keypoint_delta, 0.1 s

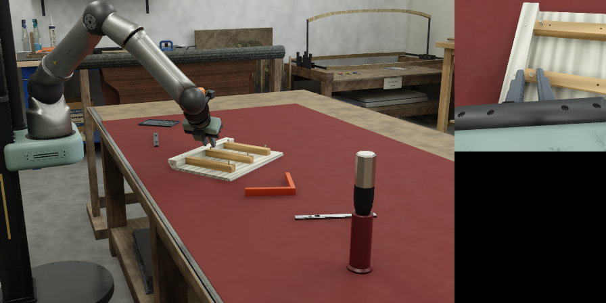R -64 439 1638, 17 73 66, 94 8 -34, 18. Base. Camera 496, 0 28 96, 100 2 0

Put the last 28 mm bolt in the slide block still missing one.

R499496500500500500500500500
